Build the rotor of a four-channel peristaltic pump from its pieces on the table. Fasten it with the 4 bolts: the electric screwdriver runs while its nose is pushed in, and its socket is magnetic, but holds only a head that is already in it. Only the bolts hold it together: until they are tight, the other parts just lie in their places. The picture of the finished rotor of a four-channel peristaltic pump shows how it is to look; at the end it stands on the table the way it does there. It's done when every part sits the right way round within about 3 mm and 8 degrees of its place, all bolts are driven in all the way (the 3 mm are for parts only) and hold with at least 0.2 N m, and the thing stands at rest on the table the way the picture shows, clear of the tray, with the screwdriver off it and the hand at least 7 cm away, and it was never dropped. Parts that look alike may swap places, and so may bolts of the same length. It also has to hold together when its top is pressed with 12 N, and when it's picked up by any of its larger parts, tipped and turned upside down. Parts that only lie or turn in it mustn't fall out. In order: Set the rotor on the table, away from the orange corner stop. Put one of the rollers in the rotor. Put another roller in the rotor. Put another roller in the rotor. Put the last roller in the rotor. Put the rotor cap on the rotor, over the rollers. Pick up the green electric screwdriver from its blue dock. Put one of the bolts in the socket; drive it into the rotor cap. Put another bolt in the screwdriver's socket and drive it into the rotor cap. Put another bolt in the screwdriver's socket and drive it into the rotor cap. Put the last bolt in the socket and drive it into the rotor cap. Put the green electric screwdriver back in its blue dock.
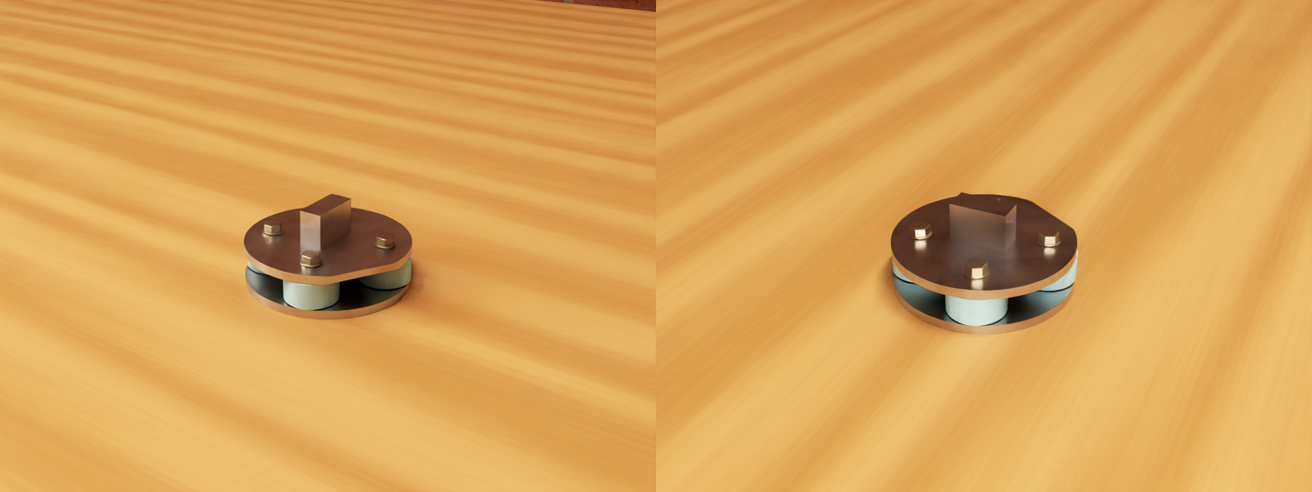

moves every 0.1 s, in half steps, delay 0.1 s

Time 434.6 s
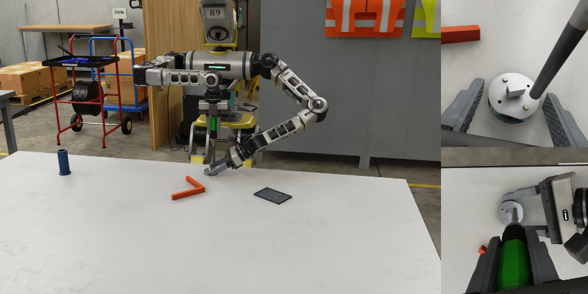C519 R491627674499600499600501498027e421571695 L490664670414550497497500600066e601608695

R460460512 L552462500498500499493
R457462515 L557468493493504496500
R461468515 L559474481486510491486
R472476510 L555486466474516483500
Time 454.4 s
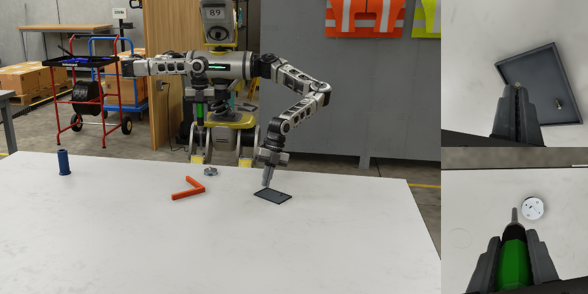C519 R479616678499600500600501498027e411567700 L535660620471593475593533518002e599593685

L455498561526460536500
L455498561529462535500
L457496562531464535500
L457496562533464534500
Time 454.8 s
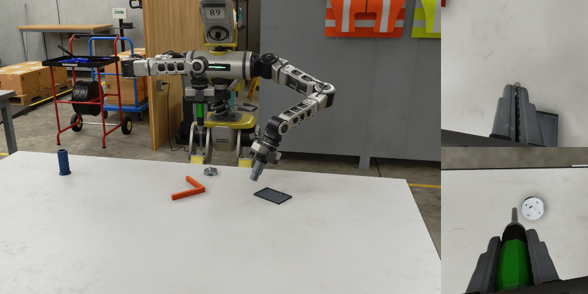C519 R479616678499600500600501498027e411567700 L526660633454587482571549550002e604595690

L457496560533464534500e515504518
L457498560536466533500
R501500498500502500500 L459496560538466531500
R501500496500506500500 L457496560538468531500
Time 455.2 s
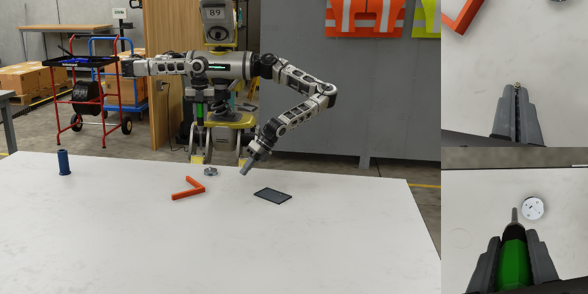C519 R479616678499600500600501498027e411567700 L517659645439578488545547575002e606596693

R502500494500510500500 L457496562541470530500
R505500485500522500500 L459496562543474529500
R508504475500534500500 L459494560543474529500
R511506472500542500500 L459494556540476526500
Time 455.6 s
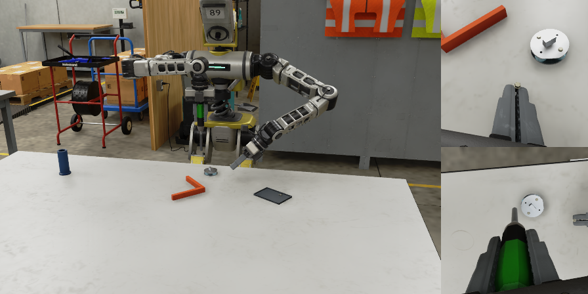C519 R480616675499600500599501485027e412567699 L507658660423564495514524596002e608600698

R515508473500542500500 L457494549535480522500
R519510481498530499500 L455498536524486516500
R523512488498518499500 L453502520515490511500
R523510495500508500500 L455502510
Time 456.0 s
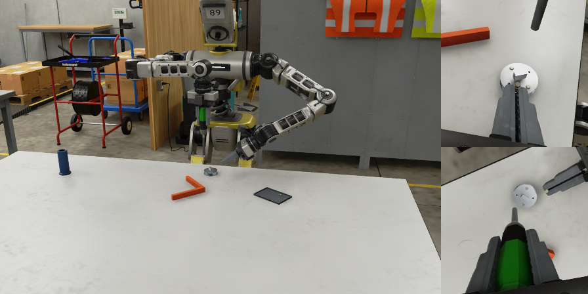C519 R483619670499600500592500460027e417568697 L497657669415552497498503600002e605605698

R520508498 L461502502
R515504501 L473500498500500500500
R508502501 L484500499
R504500501 L492500499e492496491
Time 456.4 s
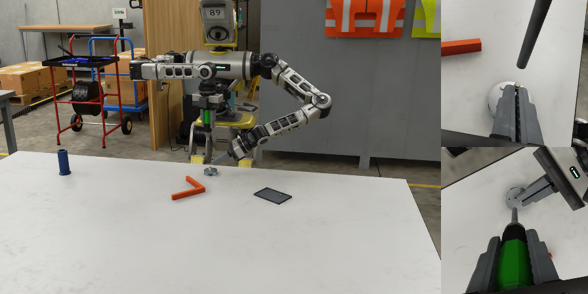C519 R487620670499600500591501458027e420569696 L490658669414551497497501600002e601607694

hold
hold
hold
hold
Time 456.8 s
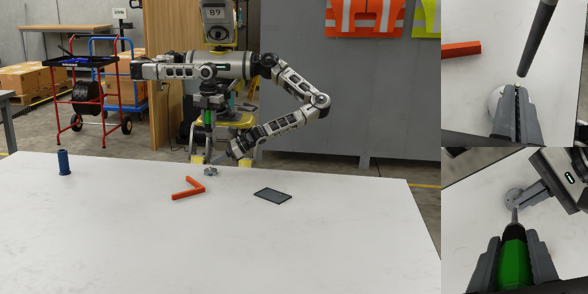C519 R487621670499600500591500458027e420568696 L489658669414551497497501600002e601606694

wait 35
L497498501
L494498500
L491496501
L492494499
L494492500
